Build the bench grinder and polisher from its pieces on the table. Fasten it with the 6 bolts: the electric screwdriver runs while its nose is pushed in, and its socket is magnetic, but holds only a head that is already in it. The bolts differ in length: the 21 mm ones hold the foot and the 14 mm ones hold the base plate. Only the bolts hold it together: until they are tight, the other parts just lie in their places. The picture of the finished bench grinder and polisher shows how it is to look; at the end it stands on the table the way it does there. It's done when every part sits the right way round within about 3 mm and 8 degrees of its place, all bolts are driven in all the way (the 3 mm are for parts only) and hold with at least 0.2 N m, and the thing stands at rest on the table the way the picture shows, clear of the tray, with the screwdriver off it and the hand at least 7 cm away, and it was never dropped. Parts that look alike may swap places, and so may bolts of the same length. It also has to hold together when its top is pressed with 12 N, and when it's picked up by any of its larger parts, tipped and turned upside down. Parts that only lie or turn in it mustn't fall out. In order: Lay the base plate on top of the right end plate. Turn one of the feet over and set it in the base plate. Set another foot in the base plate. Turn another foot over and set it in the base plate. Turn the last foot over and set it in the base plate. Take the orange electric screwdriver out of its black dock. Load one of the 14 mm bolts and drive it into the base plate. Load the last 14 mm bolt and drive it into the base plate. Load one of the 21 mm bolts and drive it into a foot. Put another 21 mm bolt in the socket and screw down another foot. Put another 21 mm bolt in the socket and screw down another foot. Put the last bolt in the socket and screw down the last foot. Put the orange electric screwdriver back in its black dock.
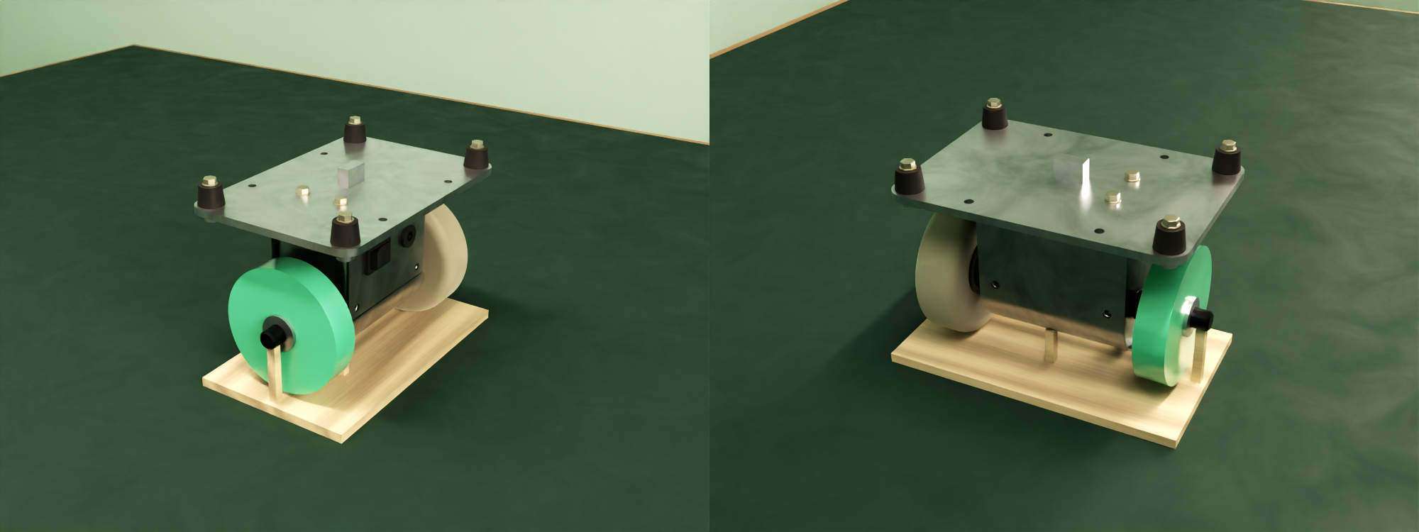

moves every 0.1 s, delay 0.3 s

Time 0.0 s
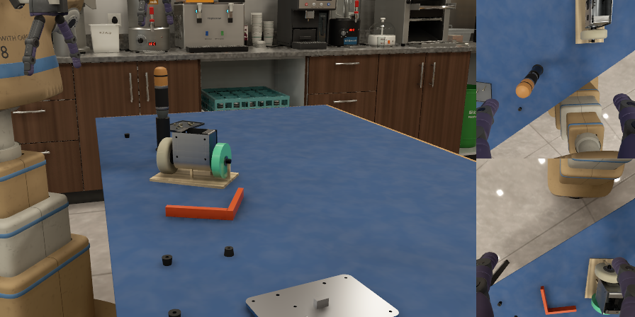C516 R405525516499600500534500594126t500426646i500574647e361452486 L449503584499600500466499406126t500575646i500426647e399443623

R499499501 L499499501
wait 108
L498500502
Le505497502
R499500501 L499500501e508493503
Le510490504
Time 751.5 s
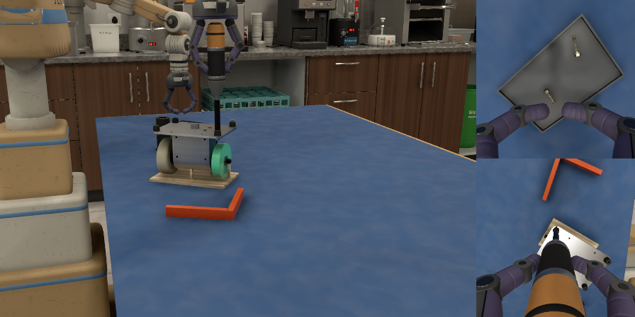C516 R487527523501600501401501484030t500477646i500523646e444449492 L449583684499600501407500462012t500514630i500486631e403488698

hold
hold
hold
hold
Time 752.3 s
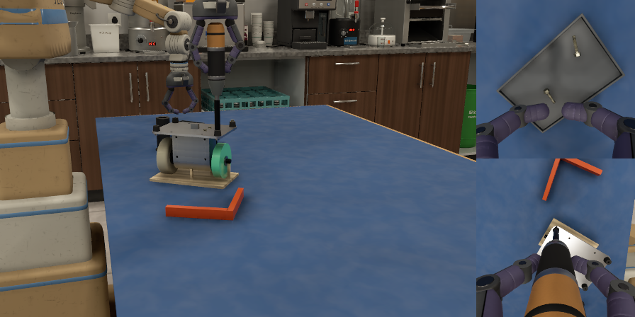C516 R487527523501600501401501484030t500477646i500523646e444449492 L449583684499600501407499462012t500514630i500486631e403488698

hold
hold
hold
hold
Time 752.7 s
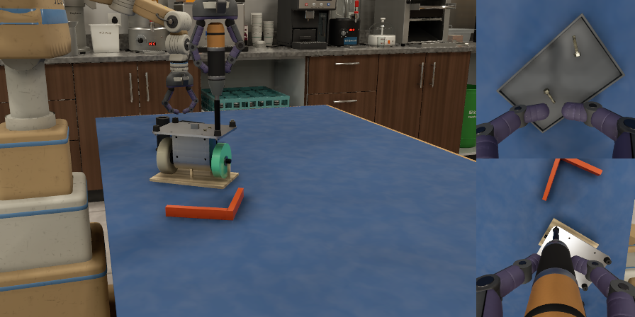C516 R487527523501600501401501484030t500477646i500523646e444449492 L449583684499600501407500462012t500514630i500486631e403488698

hold
hold
R499500500 L499499500500499500500
R499498500 L499501501500497500500
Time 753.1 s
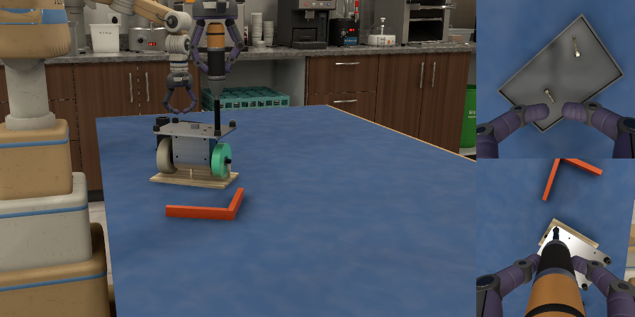C516 R487527523501600501401501484030t500477646i500523646e444449492 L449583684499600501407499462012t500514630i500486631e403488698

R498495500e501495504 L500506502500492500500
R498493500 L502515504500483500500
R498493501e500492504 L503519505500480499500
R498490501 L502517504500486499500
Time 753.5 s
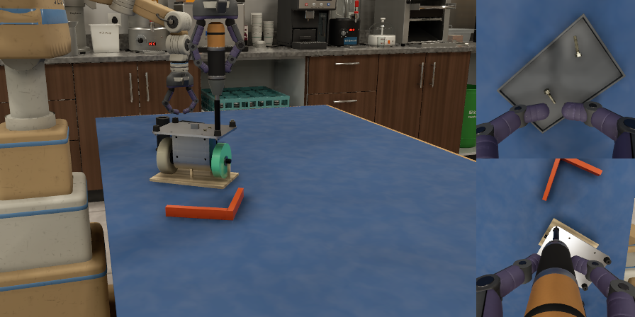C516 R487526522501600501401501484030t500477646i500523646e444449492 L449583684499600501408499461012t500514630i500486631e404488697

R498489502e500491506 L500511502500493499500
R498492502 L498506501
R498494502e500494506 L498502501
R497493502 L498500500
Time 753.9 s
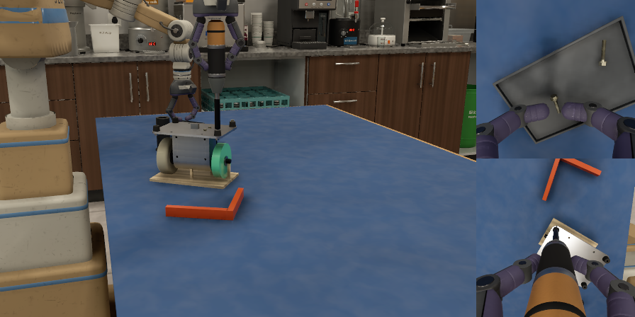C516 R487525522500600501401500484030t500477646i500523646e443446492 L451589685498600501419499442012t500514630i500486631e405493691

R494491508e500491507
R489490519e500486511
R485490529e500484515
R481491535
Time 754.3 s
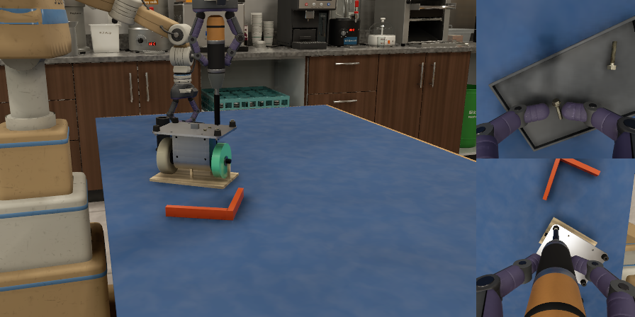C516 R487523523500600501401501484030t500477646i500523646e442443493 L452593686499600501421500439012t500514630i500486631e405495690

R478492539e504491518
R478493541e503488522
R479493540
R479495541
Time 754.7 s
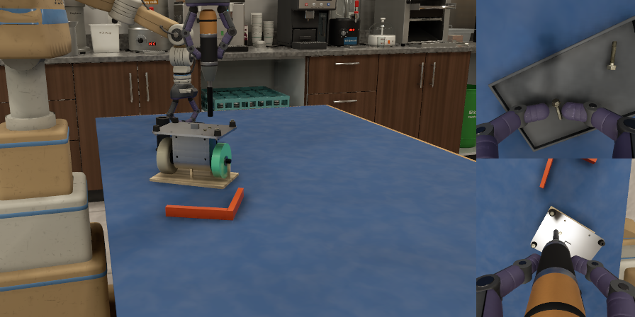C516 R482520533501600501401501484030t500477646i500523646e442438498 L452593686499600501421500439012t500514630i500486631e405495690

R480496540
R480498538e506496528
R480498538
R480498539
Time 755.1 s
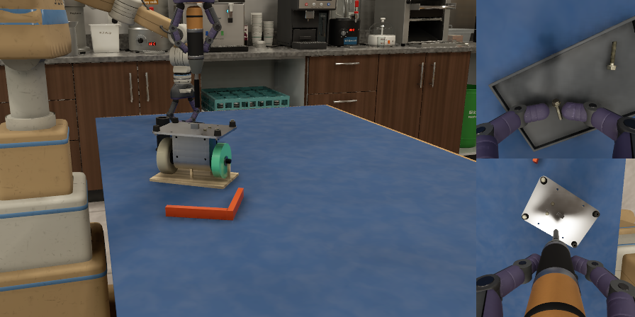C516 R473518550501600500401501484030t500477646i500523646e443434506 L452593686499600501421500439012t500514630i500486631e405495690

R479498539
R479498539
R479499539
R477499539e498499537
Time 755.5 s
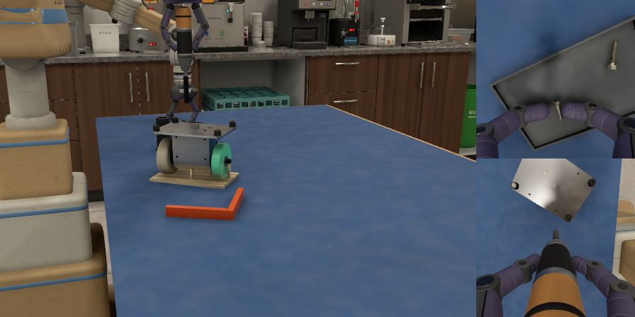C516 R466518567501600500401501484030t500477646i500523646e445432518 L452593686499600501421500439012t500514630i500486631e405495690

R477500538
R478501538
R480504537
R480504537
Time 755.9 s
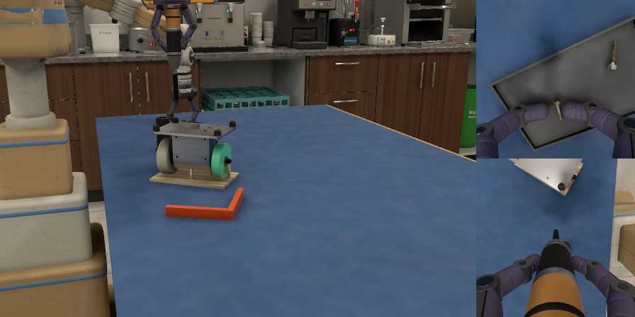C516 R457519584501600500401501484029t500477646i500523646e446432533 L452593686499600501421500439012t500514630i500486631e405495690

R480504536
R481504532
R484503525
R491501514
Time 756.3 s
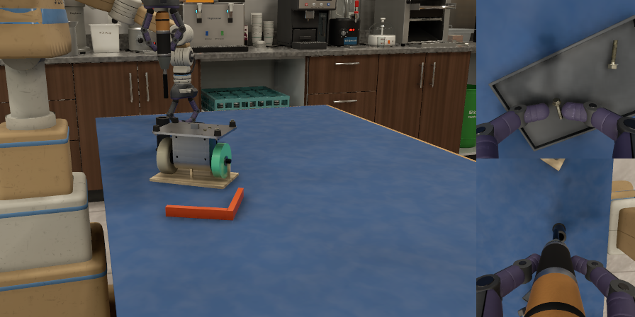C516 R448521600501600500401501484029t500477646i500523646e443434549 L452593686499600501421500439012t500514630i500486631e405495690

R497499505
hold
R499498498
hold
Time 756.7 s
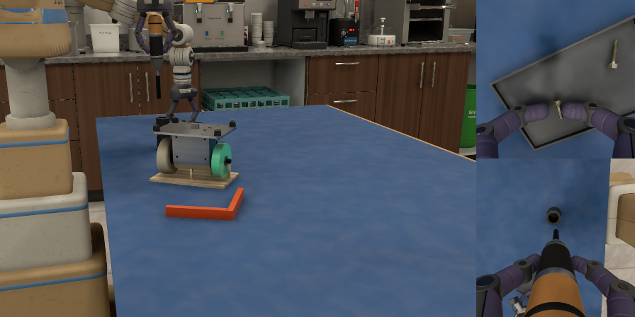C516 R442523612501600500401501484029t500477646i500523646e439436559 L451593686499600501421500439012t500514630i500486631e405495690

hold
hold
hold
hold
hold
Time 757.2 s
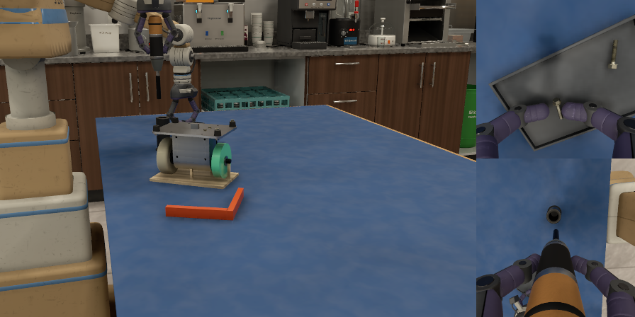C516 R442523612501600501401501484029t500477646i500523646e439436560 L451593686499600501421500439012t500514630i500486631e405495690

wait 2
L498499499t500496500i500505500
hold
Lt500496500i500505500
Lt500497500i500505500
Lt500497500i500505500
Lt500497500i500504500
Lt500500499i500502499
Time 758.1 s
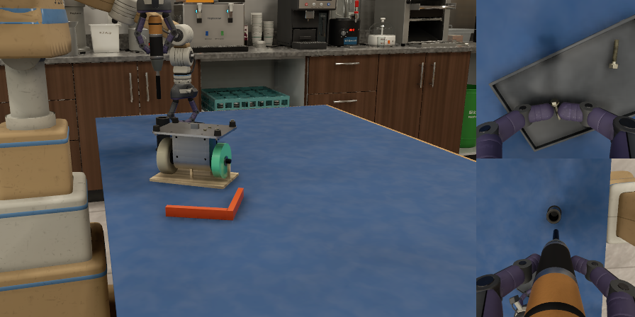C516 R442523612501600501401501484029t500477646i500523646e440436560 L452593686499600501421500439003t500511630i500490631e405495690

Lt500499498i500504497
hold
Lt500497499i500505498
hold
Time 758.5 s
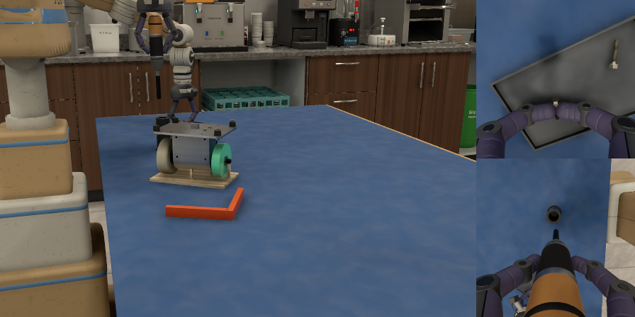C516 R442523612501600501401501484029t500477646i500523646e440436560 L452593686499600501421500439000t500509630i500493631e405495690

hold
hold
hold
hold
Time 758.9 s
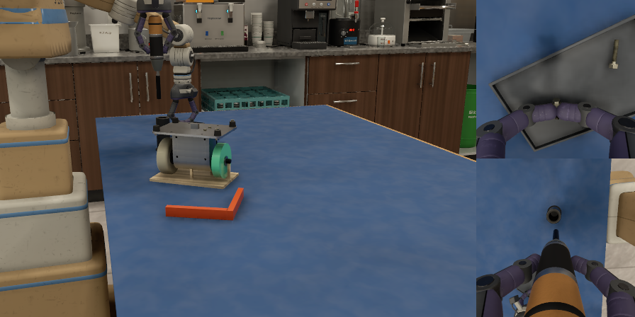C516 R442523612501600501401501484029t500477646i500523646e440436560 L452593686499600501421500439000t500509629i500494630e405495690

hold
hold
Le498513491
hold
L493499499t500497498i500505497
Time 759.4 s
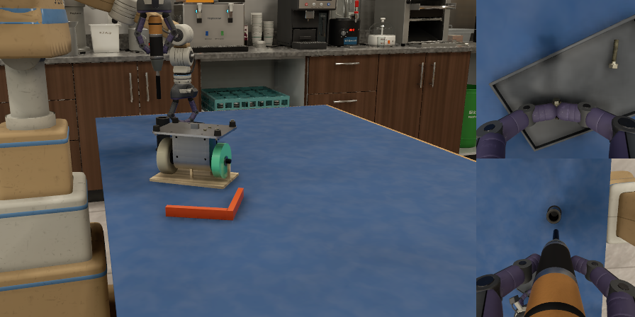C516 R442523612501600501401501484029t500477646i500523646e440436560 L452593686499600501421500439000t500509629i500494630e405495690

L497494498t500496498i500506497
L497490498i500507496
L497489499t500495497i500508495
L497489500
